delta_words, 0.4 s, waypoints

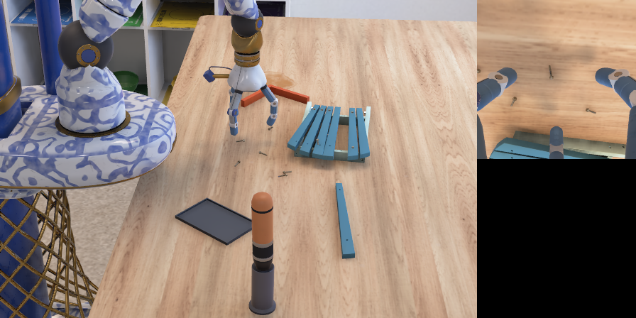R 20 847 1739, 0 100 0, 51 0 86, 98, tips 0 -58 148, 50 28 147, -48 28 147. Base. Camera 903, 0 48 88, 100 0 0

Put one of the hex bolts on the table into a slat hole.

R left 3 down 11 near 3 ccw 4 close 73t500534493i463479491m536479490 B500500500
